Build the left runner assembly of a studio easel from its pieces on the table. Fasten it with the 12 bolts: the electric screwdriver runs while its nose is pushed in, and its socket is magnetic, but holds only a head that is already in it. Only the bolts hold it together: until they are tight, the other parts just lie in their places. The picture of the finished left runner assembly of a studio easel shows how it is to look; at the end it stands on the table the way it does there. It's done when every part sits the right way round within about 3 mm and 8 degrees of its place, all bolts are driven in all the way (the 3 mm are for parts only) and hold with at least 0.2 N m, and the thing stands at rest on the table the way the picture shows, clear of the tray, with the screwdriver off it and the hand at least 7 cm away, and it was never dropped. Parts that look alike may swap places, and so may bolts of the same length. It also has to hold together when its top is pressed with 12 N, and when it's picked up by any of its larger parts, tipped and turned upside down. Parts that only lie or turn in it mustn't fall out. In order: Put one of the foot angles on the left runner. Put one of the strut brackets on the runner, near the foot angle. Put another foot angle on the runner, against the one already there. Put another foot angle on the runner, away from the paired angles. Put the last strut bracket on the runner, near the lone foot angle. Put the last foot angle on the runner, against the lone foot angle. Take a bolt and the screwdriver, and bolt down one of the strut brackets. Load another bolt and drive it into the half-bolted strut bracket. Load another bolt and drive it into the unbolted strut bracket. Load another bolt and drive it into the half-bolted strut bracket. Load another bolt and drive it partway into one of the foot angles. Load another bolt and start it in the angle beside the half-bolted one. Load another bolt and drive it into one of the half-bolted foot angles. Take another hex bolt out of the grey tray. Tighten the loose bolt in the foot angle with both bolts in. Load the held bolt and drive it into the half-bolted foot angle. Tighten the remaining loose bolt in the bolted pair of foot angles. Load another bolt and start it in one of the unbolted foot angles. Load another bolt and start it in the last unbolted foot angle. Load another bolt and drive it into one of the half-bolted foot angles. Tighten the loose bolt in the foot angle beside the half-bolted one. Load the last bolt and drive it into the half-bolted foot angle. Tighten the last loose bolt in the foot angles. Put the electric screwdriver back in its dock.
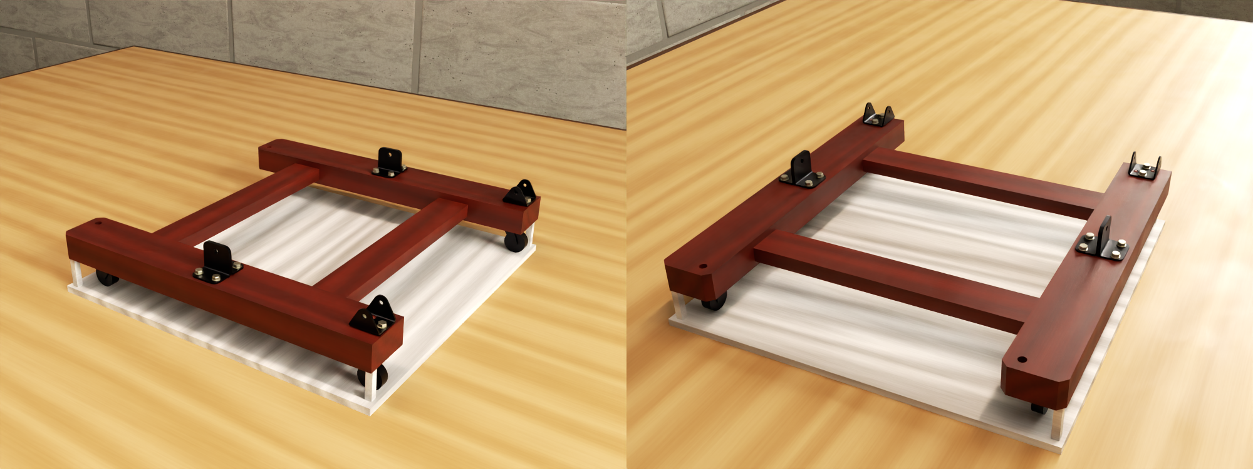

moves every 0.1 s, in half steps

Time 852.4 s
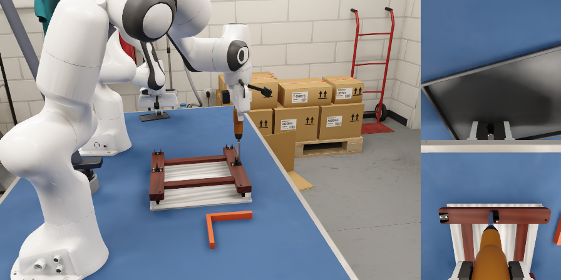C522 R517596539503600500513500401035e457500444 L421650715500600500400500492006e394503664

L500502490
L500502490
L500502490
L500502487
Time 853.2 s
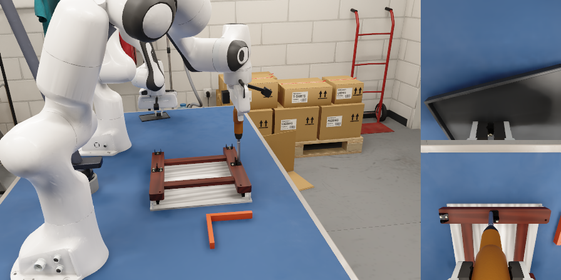C522 R517596539503600500513500401035e457500444 L421650711500600500400500492006e395503663

L500502497
L499502498500500500514
L500502500500500500506
L500502500
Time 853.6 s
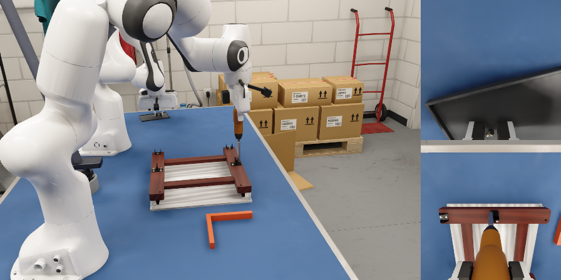C522 R517596539503600500513500401035e457500444 L421650711500600500400500493019e395503663

hold
hold
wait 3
L500498500
L500490500
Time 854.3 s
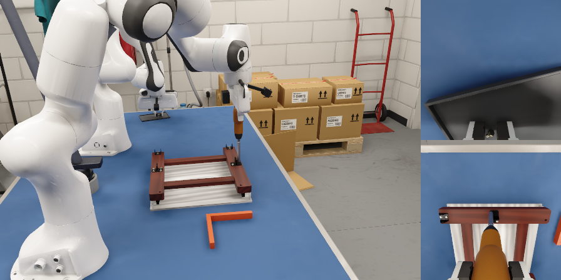C522 R517596539503600500513500401035e457500444 L421650711500600500400500493012e395503663

L500482500500502500500
L500478500500508500500
L501478502500516500500
L503480508500526500500
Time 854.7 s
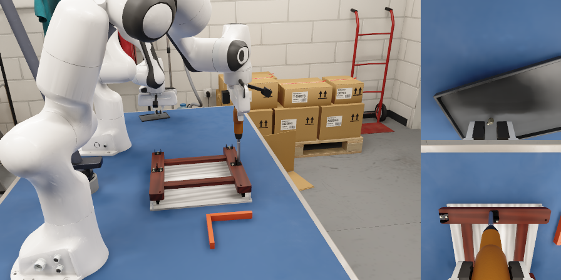C522 R517596539503600500513500401035e457500444 L421646711500600500400500499012e393500659

L504484509500532500500
L503488510500534500500
L503488510500532500500
L503486510500532500500
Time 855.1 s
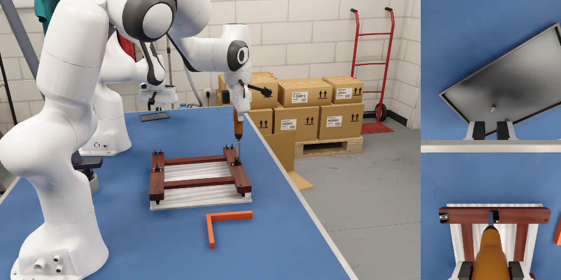C522 R517596539503600500513500401035e457500444 L422643713500600501403500523012e391499658

L504486509500534500497
L503488508500534500506e485498496
L503490508500530500500
L503490508500524500500
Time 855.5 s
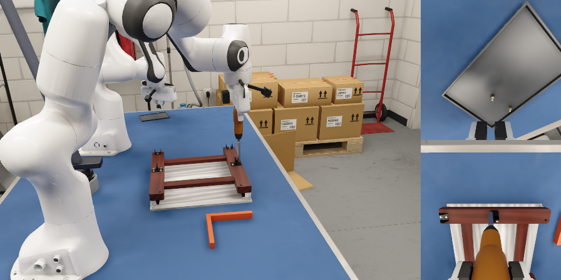C522 R517596539503600500513500401035e457500444 L423640715500600501411499546008e389498657

L502494506500516500500
hold
L500500500
hold
hold
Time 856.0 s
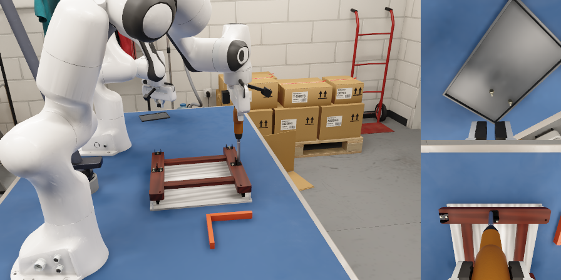C522 R517596539503600500513500401035e457500444 L423639716500600501415499553008e388498657

hold
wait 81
R500506500 L500504500500498500500
R500508500 L500512500500494500500
R499510498 L498522501498490501500
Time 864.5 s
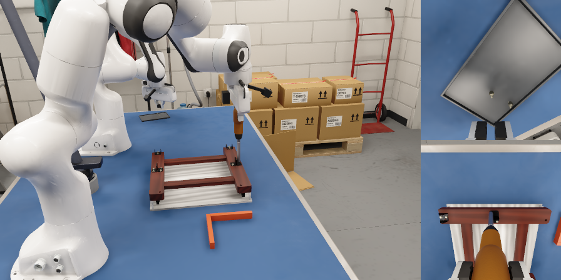C522 R517596539503600500513500401035e457500444 L423641716500600501413499550008e389498658

R499510498 L498530501500484500500
L497532500500484500500
R500508500 L498528501500488500500
L500520503500492500500
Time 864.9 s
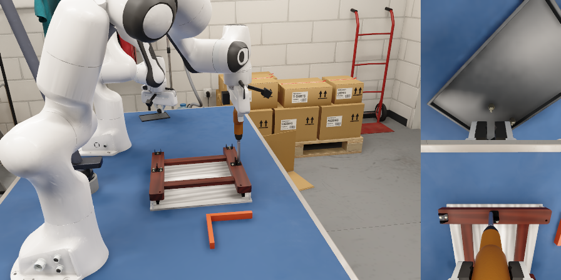C522 R517596539503600500513500401035e457500444 L423647716500600500409500541008e390502663

L498514501
L500508500
L500506500
R499508498 L500504500
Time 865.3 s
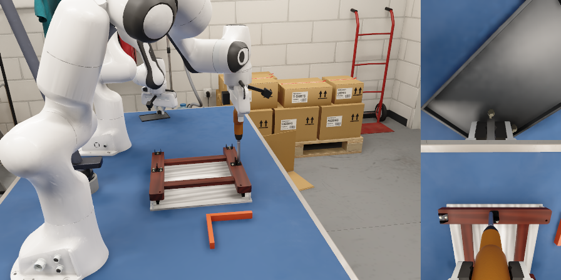C522 R517596539503600500513500401035e457501444 L423649716500600500408500540008e391504665

L499504498
L500504500
hold
R500506500 L500502500
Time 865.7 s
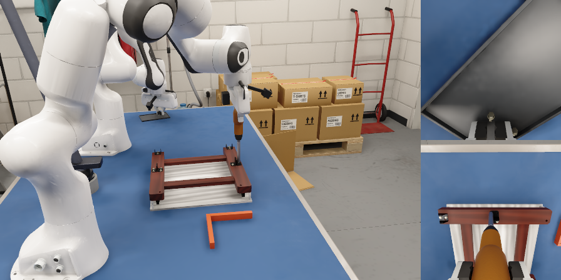C522 R517597539503600501513500401035e457500444 L423649716500600500408500540008e391504665

R500500500
R500494500 L500502500
R497488500 L500502500
R499484498
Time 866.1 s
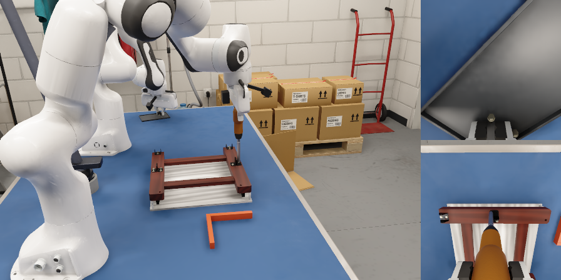C522 R516595539503600501513500401035e457500444 L423650716500600500408500540008e391504666

R500478500
R503480500 L498502501
R500484500
R498490501 L500502500
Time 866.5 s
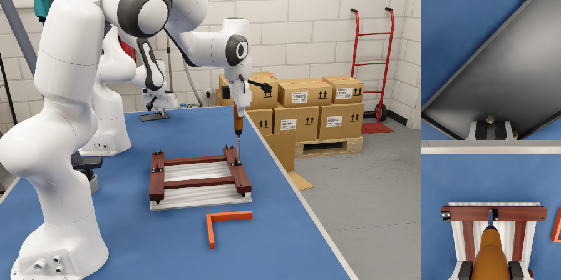C522 R517592539503600500513500401035e455499444 L423650716500600500408500540008e391505666

R498494501e504502495
L500502500
hold
L500504500
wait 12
